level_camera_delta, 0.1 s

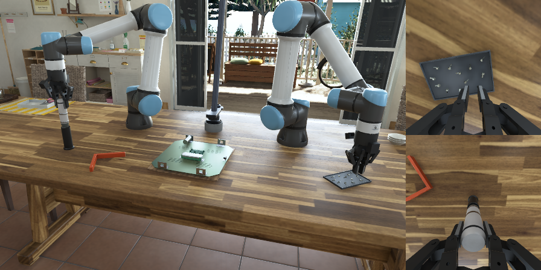R -624 358 1289, -1 100 0, -96 -1 26, 35. L 594 521 1006, 0 100 0, 98 0 21, 18. Camera 1338, 0 37 93, 100 -1 0

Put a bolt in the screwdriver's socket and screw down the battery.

R500500500500500500487 L513502503500504500491
